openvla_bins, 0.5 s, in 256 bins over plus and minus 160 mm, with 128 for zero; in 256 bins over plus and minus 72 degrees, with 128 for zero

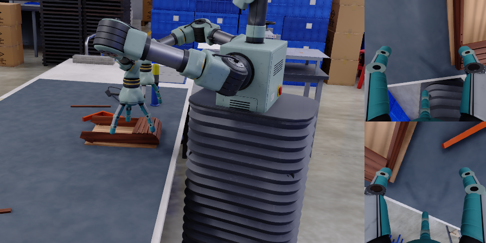R -175 -88 1919, -5 94 33, 1 -33 94, 142, tips 0 -82 147, 71 41 147, -71 41 147. L -187 16 1527, -5 95 32, -26 -32 91, 142, tips 0 82 147, 71 -41 147, -71 -41 147. Base. Camera 652, 5 -94 -33

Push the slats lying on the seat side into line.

128 128 128 128 128 128 255 128 128 128 128 128 128 128 128 128 128 141 137 127 140 132 255 128 128 128 128 128 128 128 128 128 128 128 128
